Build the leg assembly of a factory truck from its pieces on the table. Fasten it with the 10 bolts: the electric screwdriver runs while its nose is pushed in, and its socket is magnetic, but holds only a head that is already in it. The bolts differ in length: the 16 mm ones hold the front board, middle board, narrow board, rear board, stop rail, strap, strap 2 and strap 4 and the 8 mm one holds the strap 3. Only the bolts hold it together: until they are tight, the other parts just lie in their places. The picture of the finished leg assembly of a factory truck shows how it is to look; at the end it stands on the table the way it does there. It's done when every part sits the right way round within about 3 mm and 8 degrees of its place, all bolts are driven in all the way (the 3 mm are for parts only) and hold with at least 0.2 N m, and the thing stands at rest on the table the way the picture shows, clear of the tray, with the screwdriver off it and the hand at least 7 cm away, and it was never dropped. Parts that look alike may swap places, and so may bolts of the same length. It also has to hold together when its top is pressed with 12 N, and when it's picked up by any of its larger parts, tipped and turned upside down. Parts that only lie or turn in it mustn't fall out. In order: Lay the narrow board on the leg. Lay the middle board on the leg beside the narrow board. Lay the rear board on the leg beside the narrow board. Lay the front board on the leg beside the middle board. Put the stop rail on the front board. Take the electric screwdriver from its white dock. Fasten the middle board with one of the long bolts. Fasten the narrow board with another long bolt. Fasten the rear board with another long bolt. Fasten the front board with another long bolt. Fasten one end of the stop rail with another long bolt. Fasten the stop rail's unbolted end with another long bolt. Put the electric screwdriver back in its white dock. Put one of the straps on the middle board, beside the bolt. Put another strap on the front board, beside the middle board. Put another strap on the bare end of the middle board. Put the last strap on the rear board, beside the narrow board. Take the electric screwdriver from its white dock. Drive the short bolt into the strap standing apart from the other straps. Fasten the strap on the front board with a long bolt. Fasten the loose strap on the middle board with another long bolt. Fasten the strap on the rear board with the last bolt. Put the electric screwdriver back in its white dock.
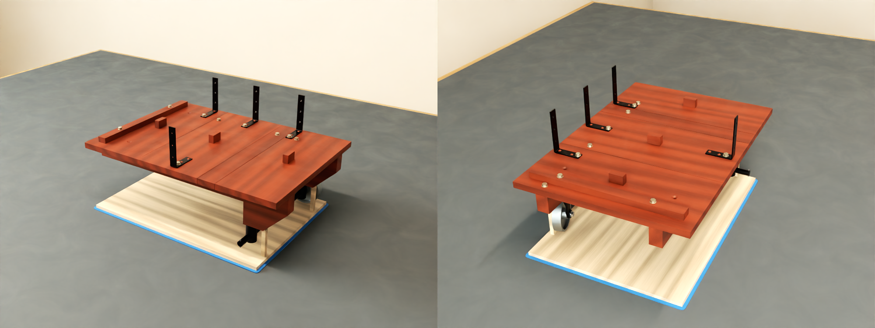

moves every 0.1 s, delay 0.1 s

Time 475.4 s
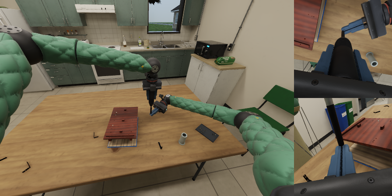C537 R502640384428512431431501572001e631606336 L503602385499600500594501534036e389513340

L499498499500443500500
L500498499501447501500
L499498499501477500500
L499498499500506500500
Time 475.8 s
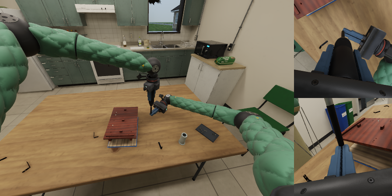C537 R502640384428512431431500572002e631606336 L503601385499600500555501583036e391507339

L498499499500514500500
L499500499
hold
hold
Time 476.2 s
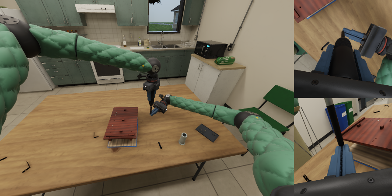C537 R502640384428513431431501572002e631606336 L503602385499600499565501576036e391508339

hold
hold
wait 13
L499497498
L499494498
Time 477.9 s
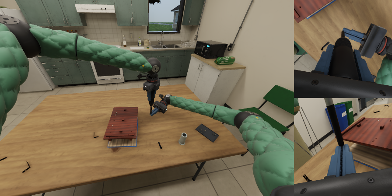C537 R502640384428513431431501572002e631606336 L503602385499600499565501576036e391508339

L499490498
L500488498
L501487497
L501489496
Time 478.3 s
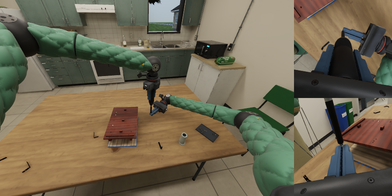C537 R502640384428512431431500572002e631606336 L503599385499600500565501576036e391506338

L501491497
hold
hold
hold
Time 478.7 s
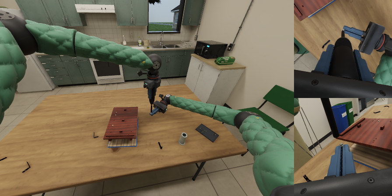C537 R502640384428512431431501572002e631606336 L504597384499600500565501576036e391506338

hold
R499499498
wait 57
L498498499
L497503500
L496507500
L497508500
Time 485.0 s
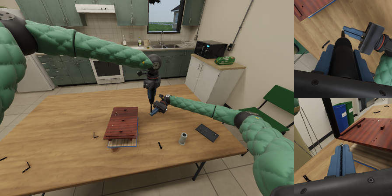C537 R502640384428512431431501572002e631606336 L503598385499600500565501576036e391507338

R499498499 L499505499
L500502499
R500498499 L499499499
L498498498
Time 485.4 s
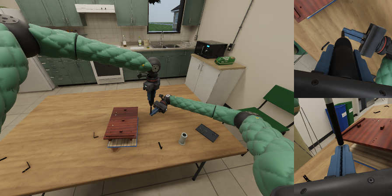C537 R502640384428512431431501572002e631606336 L503601385499600500565501576036e391508339

hold
L499497497
L500497498
L501497499
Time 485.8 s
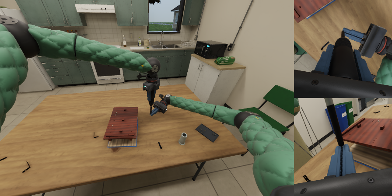C537 R502640384428512431431501572002e631606336 L503601385499600500565500576036e391508339

L500497500500507500500
L499497499500528500500e500514505
L498497499500548499500
L498497499500556499500e497522507
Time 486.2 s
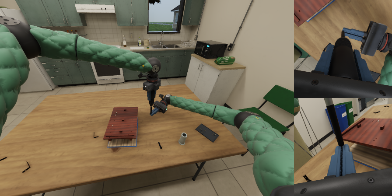C537 R502640384428512431431501572001e631606336 L503601385499600500582501557036e389511339

L499497499500558500500
L501498498501558500500
L501498498501559500500
L500497499500559499500e499520505
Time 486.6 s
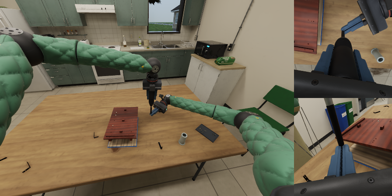C537 R502640384428512431431501572001e631606336 L503602385499600501597501477036e388518341

L499497499500557499500
L499497498500557499500
L499497498500548499500
L500498499500517499500
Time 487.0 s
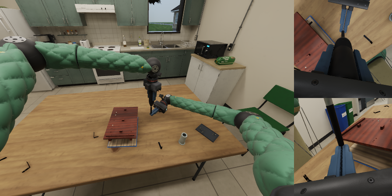C537 R502640384428512431431501572001e631606336 L503601385500600501550501413036e386524342

L500498499500491499500e505502503
L500498499501487500500
hold
hold
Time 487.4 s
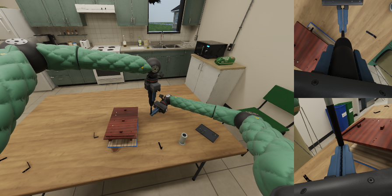C537 R503640384428512431431501572002e631606336 L503602385499600501552501415036e386523342

L499498499500500499500
hold
hold
hold
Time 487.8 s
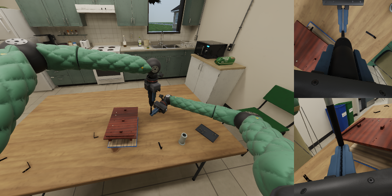C537 R502640384428512431431501572002e631606336 L503602385500600501552501415036e386523342

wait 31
R499498498500500500515
R499498498500500500514
hold
R499499499
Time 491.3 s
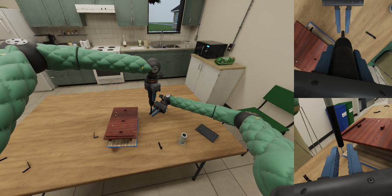C537 R502640384428512431431500572016e631606336 L503602385500600501552500415036e386523342

R501500501
R506501505
R512502510500501498500 L499494498
R519504514501501494500 L498487498500498500500
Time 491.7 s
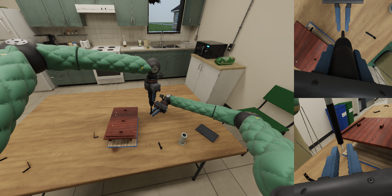C537 R505641387428513432431501572016e631606336 L503602385500600501552500415036e386523342

R528506515501501488506 L495479497500494500500
R539507514502502482500 L490472493500486500500
R548506509503504478504e520472497 L481470487500479500500
R554505503503505476500 L468472481501473500500
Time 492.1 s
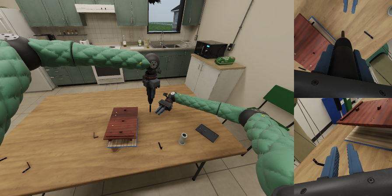C537 R520645392431530434435515575022e638597334 L499593382500600501567500425036e381517338

R555505498504506475500 L457479476501470500500e466485478
R553505495504507476500 L453487474500470500500
R554505493504508476500 L452494473499470500500
R556506492504509477500 L452500473499469501500e463497474
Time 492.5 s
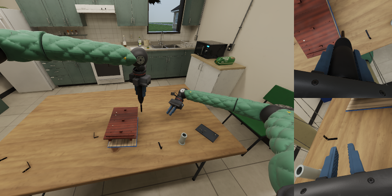C537 R544647391440556443452531582020e652584325 L481587373500600501592500460036e364511327

R556505490505510477503e527475476 L452502473500469501500
R556503489506510478500 L453503473500470500500
R555501488506511479504 L453505473500470500500
R556502487506512479500 L452508472499469500500e465503469
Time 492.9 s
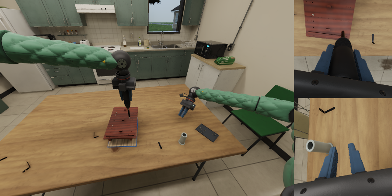C537 R568649387453577457477537590024e665573312 L461589362500600501600500504036e347509313

R554503487507513479500 L453510473499469500500
R556505487508513479500 L452512474500468500500
R554507487508513481500 L455518476500470501500
R553508489509514482500 L460523478500470501500e475513474
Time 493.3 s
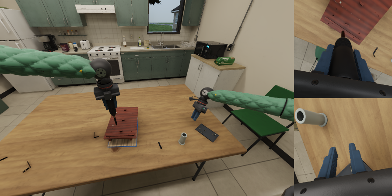C537 R591652382471592473504530595024e675567296 L443595352499600501588500547036e331512298

R553512489510515482505 L468530482500472500500
R553518488511515483500 L479533488500476500500
R547524489511515484500 L489531493499483500500e497514503
R536530493511514486497 L496522497500491500500
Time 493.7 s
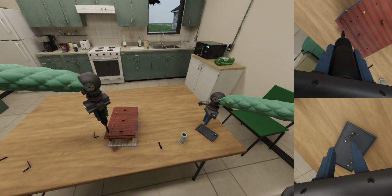C537 R613659378490599491530511595029e682563282 L433609348499600500567500574036e325518293

R521530497509510490500 L498512499
R509524498505506494500 L499504499500500500500
R501514499
R499504499
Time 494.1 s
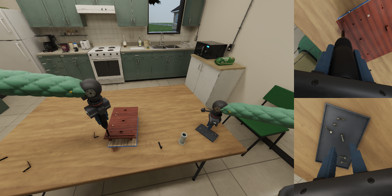C537 R618670377500600500541500591026e682564280 L433613348499600500565501576036e325520293

R499499499
hold
hold
hold
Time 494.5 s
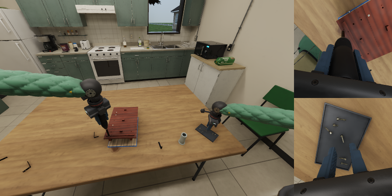C537 R618670377500600500540500591026e682564280 L433613348499600500566501576036e325520293

hold
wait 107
R500498499500500500483
R500502499 L499499499
R499508499 L498501500
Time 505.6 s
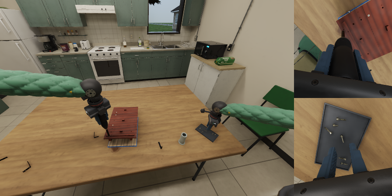C537 R618671377500600500540500591007e682564281 L433613348499600500566501576036e325520294

R498514499 L498503500
R499518499 L499503500
R499517499500499500500 L499502499
R499512499e495504512 L499502499
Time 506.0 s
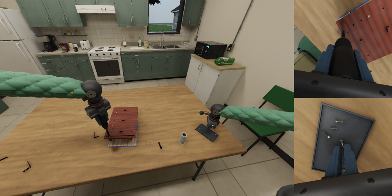C537 R618678377500600500540501592007e681567283 L433615348499600500566501576036e325521294

R499506499 L499502499
L499501499
L499500499
L499499499
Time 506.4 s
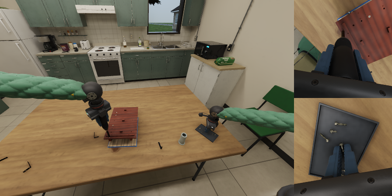C537 R618681377500600500540500592007e680567284 L433617348499600500566501576036e325522295

hold
L499498498
hold
L500498498
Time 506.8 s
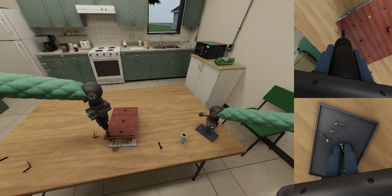C537 R618681377500600500540500592007e680567284 L433617348499600500566500576036e325522294

hold
L500497500
hold
L499498499
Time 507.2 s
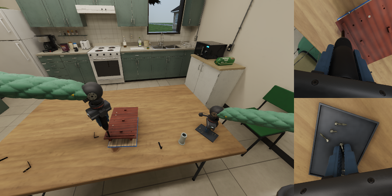C537 R618681377500600500540500592007e680567284 L433617348499600500566501576036e325522295

hold
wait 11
L499498498
L499500498
L499502498
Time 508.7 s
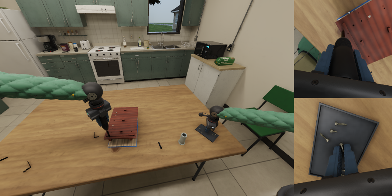C537 R618681377500600500540500592007e680567284 L433617348499600500566501576036e325522295

L499504499
R499499499501500500493 L499506499
R499499499 L499506499
hold
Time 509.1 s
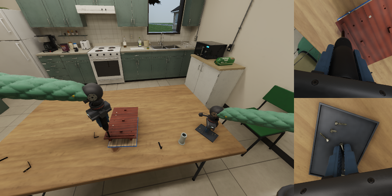C537 R618681378499600500540500592002e680567284 L433619348499600500566501576036e325523296

hold
hold
hold
hold
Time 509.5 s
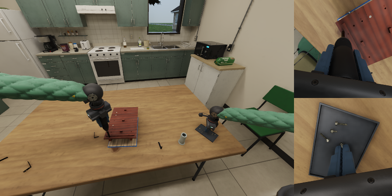C537 R618681378499600500540500592002e680567284 L433619348499600500566501576036e325523296

L499504498
hold
hold
hold
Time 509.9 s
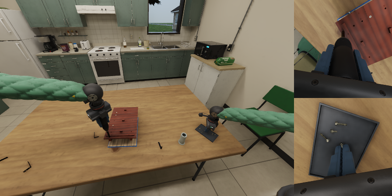C537 R618681378499600500540500592002e680567284 L433619348499600500566501576036e325523296

hold
hold
hold
hold
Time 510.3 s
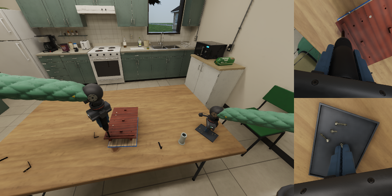C537 R618681378500600500540500592002e680567284 L433619348499600500566501576036e325523296

hold
L499504499
hold
hold
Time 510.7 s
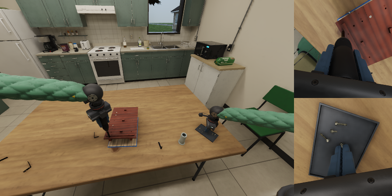C537 R618681378500600500540500592002e680567284 L433619348499600500566501576036e325524296

hold
hold
hold
hold
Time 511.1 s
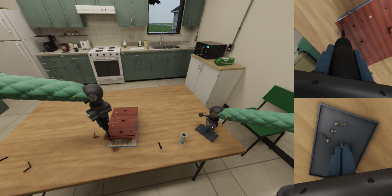C537 R618681378500600500540500592002e680567284 L433619348499600500566501576036e325524296

hold
hold
L499503498
hold
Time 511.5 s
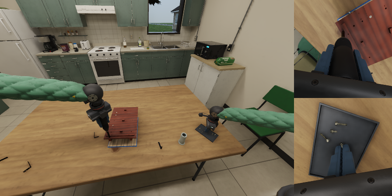C537 R618681378500600500540500592002e680567284 L433619348499600500566501576036e325524296

hold
L499503499
hold
hold
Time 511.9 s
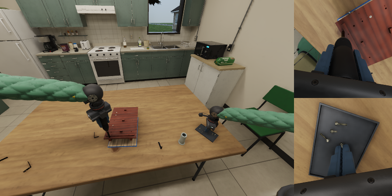C537 R618681378500600500540500592002e680567284 L433620348499600500566501576036e325524296

L499503498
hold
L499503498
hold
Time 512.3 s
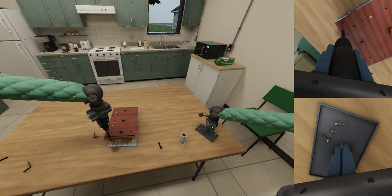C537 R618681378500600500540500592002e680567284 L433620348499600500566501576036e325524296

L499504499
hold
hold
hold
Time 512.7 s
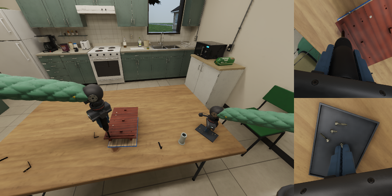C537 R618681378500600500540500592002e680567284 L433620348499600500566501576036e325524296

hold
hold
hold
hold
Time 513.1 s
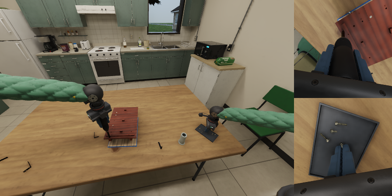C537 R618681378500600500540500592002e680567284 L433620348499600500566501576036e325524296

L499503498
hold
hold
L499503499
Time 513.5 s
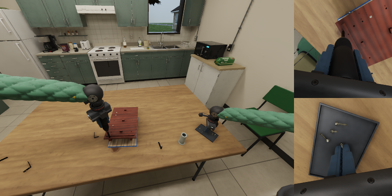C537 R618681378500600500540500592002e680567284 L433620348499600500566501576036e325524296

hold
L500503499
hold
hold
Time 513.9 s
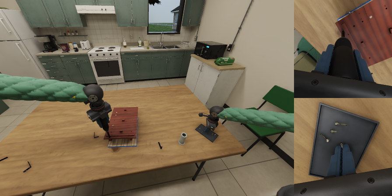C537 R618681378500600500540500592002e680567284 L433620348499600500565501576036e325524296

hold
L499504498
hold
hold
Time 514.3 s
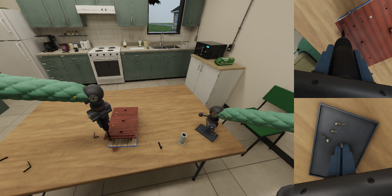C537 R618681378500600500540500592002e680567284 L433620348499600500565501576036e325524296

hold
L499504499
hold
hold
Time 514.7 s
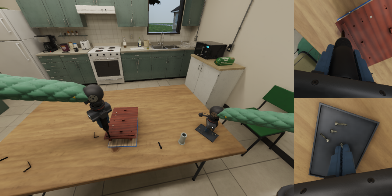C537 R618681378500600500540500592002e680567285 L433620348499600500566501576036e325524296

hold
hold
hold
hold
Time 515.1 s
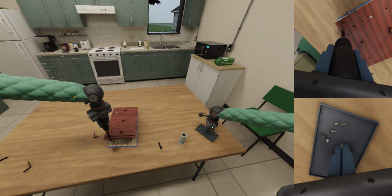C537 R618681378500600500540500592002e680567285 L433620348499600500566501576036e325524296

hold
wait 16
R500495499 L499502498
R500489499 L499496498
R498482499499499501500 L499488499
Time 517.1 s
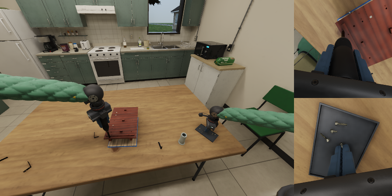C537 R618680378500600500540500592002e680566284 L433620348499600500566501576036e325524296

R494475498497497503500 L500480499e504490500
R486469498494493506500 L504470501
R473464499491489511500 L512464505
R460466500489486514500 L522462511
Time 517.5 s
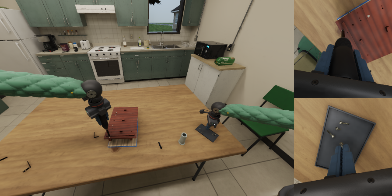C537 R614669377494600495533507594002e681565283 L434611349499600500565501576036e327518295

R450472501488485516500e487505533 L531465516e528479527
R446479502489485517500 L536471518
R443481503490485518500 L540474520
R443484501491486518500 L540476520e538486533
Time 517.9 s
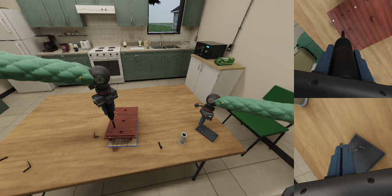C537 R594659378474593476508527596002e676567295 L448598356499600500565501576036e338510306

R444485501492487519500 L540478520
R444485502493487520500 L541480521
R444486502493488520500e475516539 L542483522
R443487503494489520500 L543485522e544493532
